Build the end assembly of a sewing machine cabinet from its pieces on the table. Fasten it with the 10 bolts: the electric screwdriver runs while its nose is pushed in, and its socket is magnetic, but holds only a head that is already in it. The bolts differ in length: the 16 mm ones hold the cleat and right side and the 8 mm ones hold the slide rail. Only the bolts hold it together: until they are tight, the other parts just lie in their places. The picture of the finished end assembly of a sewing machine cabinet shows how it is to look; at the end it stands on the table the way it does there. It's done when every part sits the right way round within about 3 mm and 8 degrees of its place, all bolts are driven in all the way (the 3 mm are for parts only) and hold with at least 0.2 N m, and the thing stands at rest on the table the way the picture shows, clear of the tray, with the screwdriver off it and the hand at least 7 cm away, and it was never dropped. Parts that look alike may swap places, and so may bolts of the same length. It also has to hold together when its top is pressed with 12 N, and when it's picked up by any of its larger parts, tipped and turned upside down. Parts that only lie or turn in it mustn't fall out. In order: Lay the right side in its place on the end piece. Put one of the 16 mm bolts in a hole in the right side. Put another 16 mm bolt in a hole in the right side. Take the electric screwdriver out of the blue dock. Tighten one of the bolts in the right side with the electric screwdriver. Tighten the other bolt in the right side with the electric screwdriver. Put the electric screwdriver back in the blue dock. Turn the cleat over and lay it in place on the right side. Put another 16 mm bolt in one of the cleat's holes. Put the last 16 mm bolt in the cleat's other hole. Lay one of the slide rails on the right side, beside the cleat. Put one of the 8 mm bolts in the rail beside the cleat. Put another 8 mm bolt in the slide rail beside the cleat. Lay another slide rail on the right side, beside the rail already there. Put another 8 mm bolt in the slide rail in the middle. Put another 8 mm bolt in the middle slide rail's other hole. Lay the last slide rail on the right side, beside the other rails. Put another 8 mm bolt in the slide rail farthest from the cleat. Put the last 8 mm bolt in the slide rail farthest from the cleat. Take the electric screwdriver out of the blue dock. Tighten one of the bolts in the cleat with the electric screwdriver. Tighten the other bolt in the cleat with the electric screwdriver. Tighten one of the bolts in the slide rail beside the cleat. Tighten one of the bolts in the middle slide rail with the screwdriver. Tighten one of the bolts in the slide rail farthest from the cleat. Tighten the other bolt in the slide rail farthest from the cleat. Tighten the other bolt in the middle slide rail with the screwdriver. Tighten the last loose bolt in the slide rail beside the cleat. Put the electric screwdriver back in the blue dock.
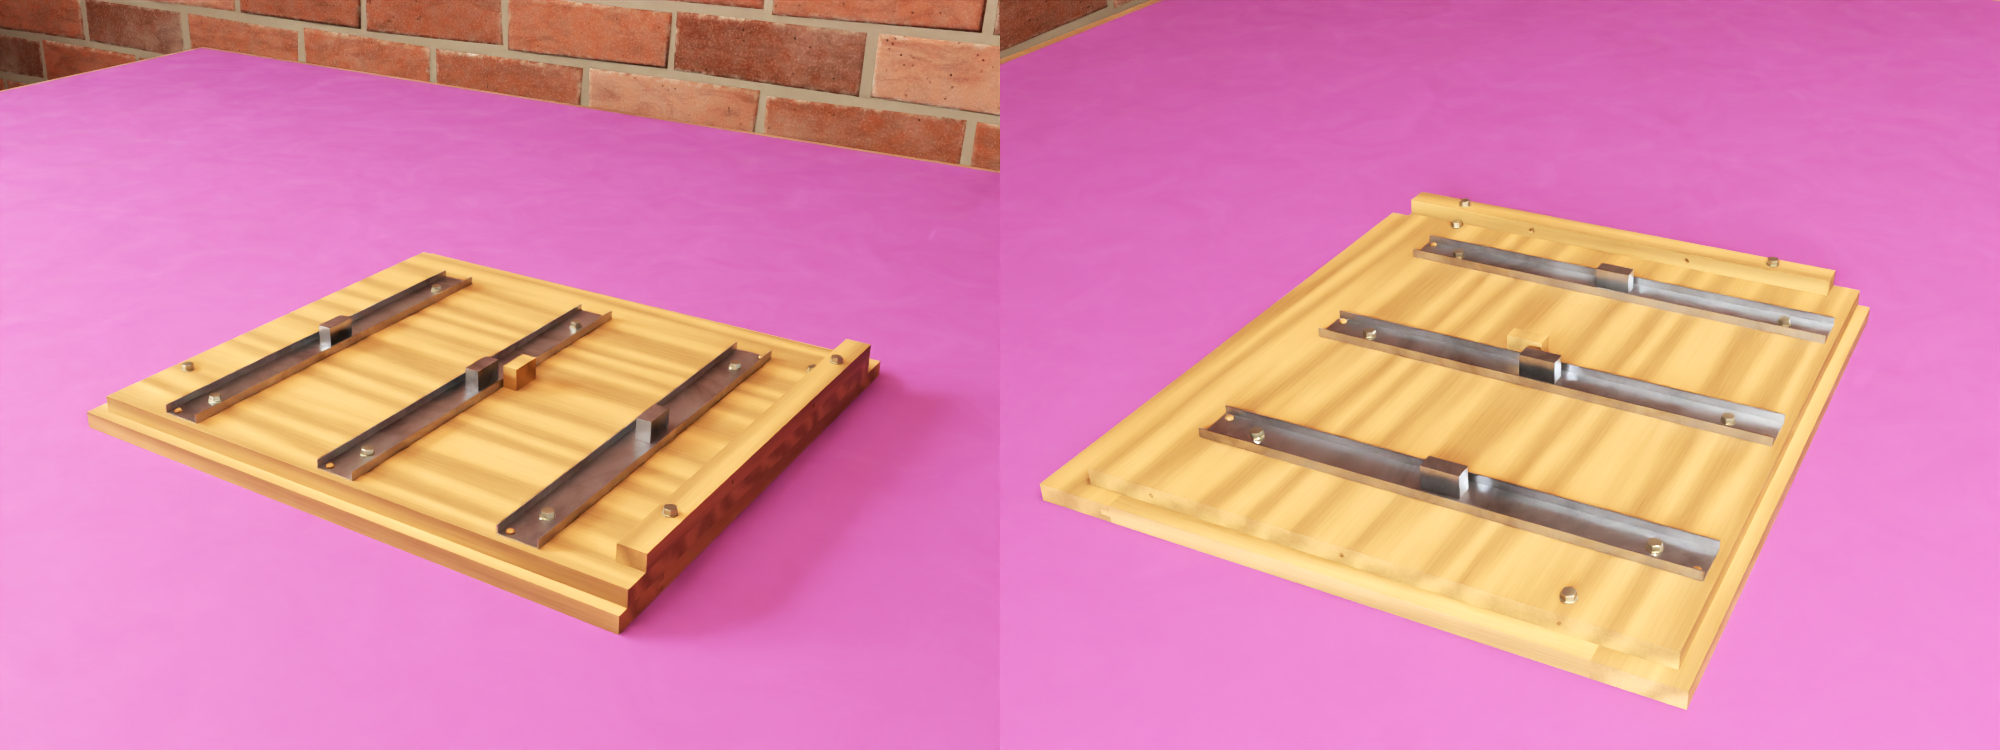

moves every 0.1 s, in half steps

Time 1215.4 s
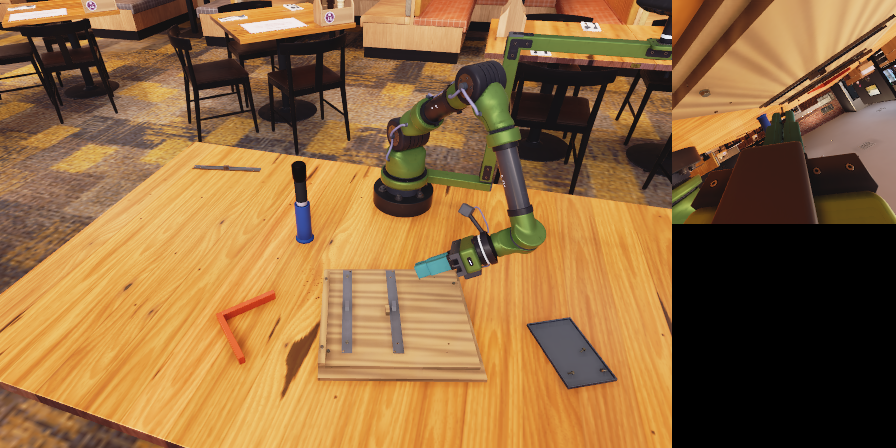C538 R533667423413548509474469408006e563578460

R435504532548466513500e487494499
R443510527543472513500
R455514522535476511500
R470518515524484507500
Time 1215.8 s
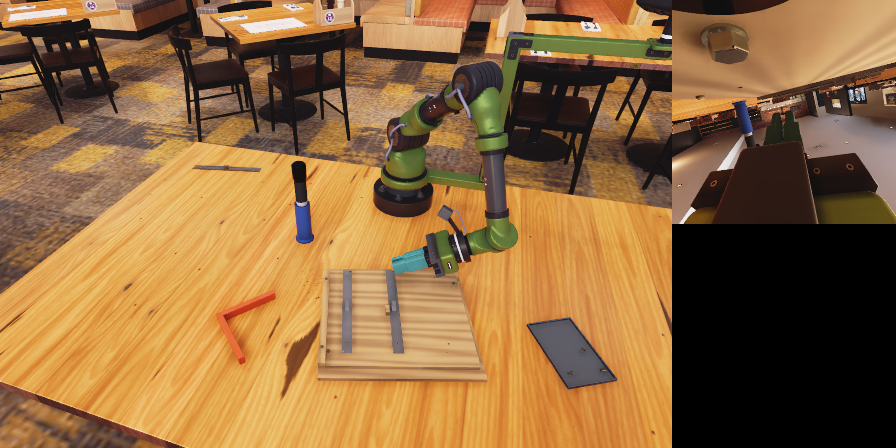C538 R522669428407538503495496400006e562578459

R485522510512492503500
R493518505506496501500
R499510502
R500506500
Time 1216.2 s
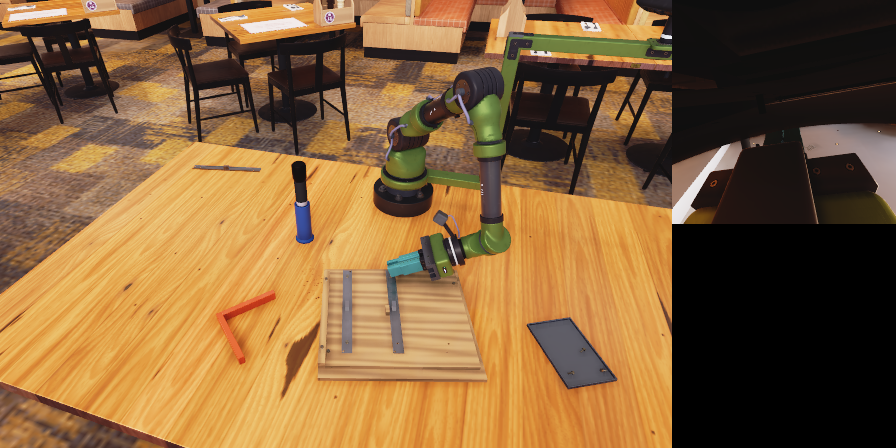C538 R521672429407537502498501400006e562580457

hold
hold
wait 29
R500504500
R500506500
